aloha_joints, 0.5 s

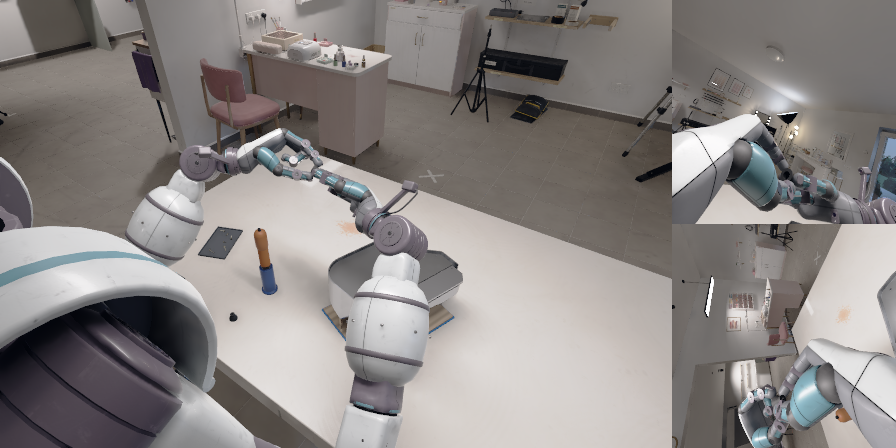R joints 25 17 -13 112 85 -58 81, 608 29 415, -16 93 33, 78 33 -54, 1, tips 22 43 153, 24 73 155, 9 55 81. L joints 19 13 0 124 65 -54 21, 606 60 426, 19 -92 -35, -89 -1 -46, 8, tips 21 -38 153, 23 -77 155, 9 -55 81. Torso joints 560. Base. Camera 16 -441 884, 63 46 -63, 58 -81 -1
[0.324, 0.222, 0.003, 2.164, 1.143, -0.948, 0.371, 0.06, 0.021, -0.038, 0.153, 0.023, -0.077, 0.155, 0.009, -0.055, 0.081, 0.435, 0.292, -0.229, 1.952, 1.490, -1.017, 1.414, 0.00, 0.022, 0.043, 0.153, 0.024, 0.073, 0.155, 0.009, 0.055, 0.081, 0.560, 0.000, 0.000, 0.000]

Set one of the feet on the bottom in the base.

[0.324, 0.222, 0.003, 2.164, 1.143, -0.948, 0.371, 0.00, 0.022, -0.045, 0.151, 0.025, -0.071, 0.153, 0.009, -0.055, 0.081, 0.435, 0.292, -0.229, 1.953, 1.490, -1.017, 1.414, 0.06, 0.022, 0.037, 0.153, 0.024, 0.080, 0.155, 0.009, 0.055, 0.082, 0.560, 0.000, 0.000, 0.000]
